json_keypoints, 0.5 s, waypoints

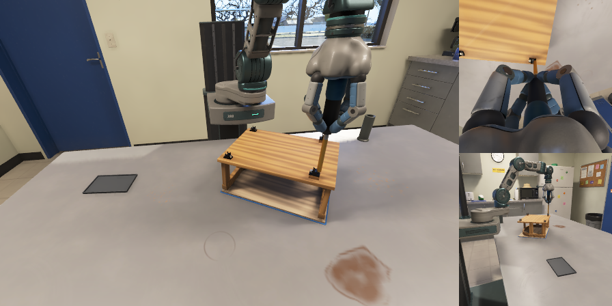R 650 128 274, 5 1 -100, 96 29 5, 16, tips 0 -17 154, 17 0 155, 0 18 155, -17 0 155. Base. Camera 1024 -125 448, -86 10 -51, 14 99 -4
{"arm": {"points": [644.1, 126.3, 394.2, 632.7, 122.8, 273.4, 667.1, 133.0, 275.2], "thumb": [0.0, -17.4, 154.3], "index": [17.3, 0.0, 154.6], "middle": [0.0, 17.6, 154.7], "ring": [-16.9, 0.0, 154.7]}, "base": [0.0, 0.0, 0.000]}

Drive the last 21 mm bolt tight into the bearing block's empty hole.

{"arm": {"points": [646.0, 126.3, 393.6, 641.4, 124.8, 273.2, 661.7, 130.8, 274.2], "thumb": [1.0, 0.6, 143.3], "index": [-10.9, 1.0, 135.6], "middle": [3.0, -16.5, 127.7], "ring": [13.1, 1.0, 133.7]}, "base": [0.1, -0.1, 0.000]}
